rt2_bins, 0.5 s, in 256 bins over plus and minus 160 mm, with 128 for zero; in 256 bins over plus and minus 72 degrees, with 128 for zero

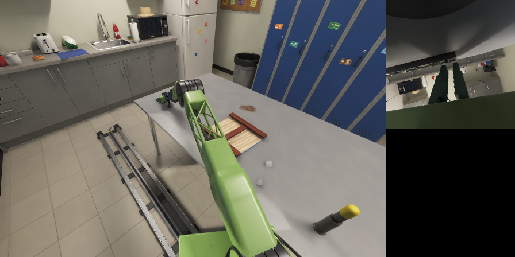R 1250 389 19, 58 67 -45, -76 65 0, 13. Base. Head -5 42. Camera 24 187 748, 74 -7 -67, -9 -100 0

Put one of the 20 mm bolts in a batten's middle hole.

0 131 128 124 129 128 129 237 128 128 128 128 128
